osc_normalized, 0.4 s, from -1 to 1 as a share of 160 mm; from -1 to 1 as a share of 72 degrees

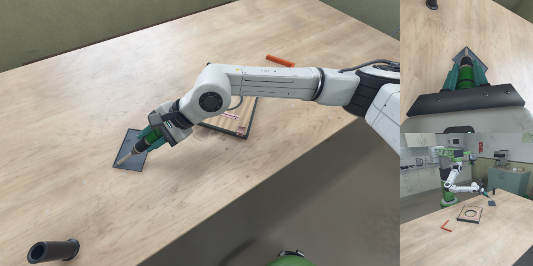R 765 161 126, 26 69 -67, 86 14 48, 31. Base. Head -31 59. Camera 500 160 546, 44 -27 -86, -52 -85 0

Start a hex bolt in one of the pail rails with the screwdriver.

[-0.051, -0.082, -0.160, 0.139, 0.005, -0.050, 0.99, 0.000, 0.000, 0.001, 0.000, 0.000]
